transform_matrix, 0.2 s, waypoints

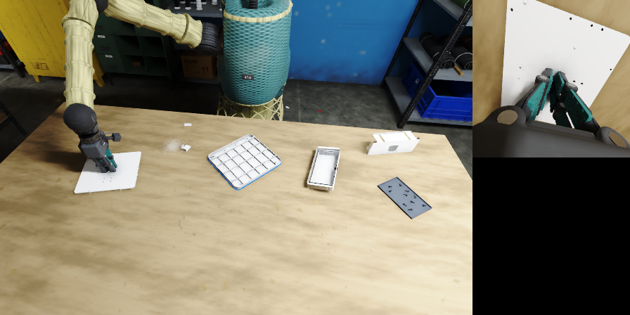R 789 -456 31, -1 0 -100, 97 25 -1, 8. Base. Camera 1338 110 750, -67 -10 -73, -14 99 -1
matrix: -0.253 0.967 -0.007 0.789 0.967 0.253 -0.004 -0.456 -0.002 -0.007 -1.000 0.031; gripper: 0.008
base: 0.000 0.000 0.000

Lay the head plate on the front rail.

matrix: -0.279 0.960 0.002 0.785 0.960 0.279 -0.001 -0.437 -0.002 0.001 -1.000 0.053; gripper: 0.000
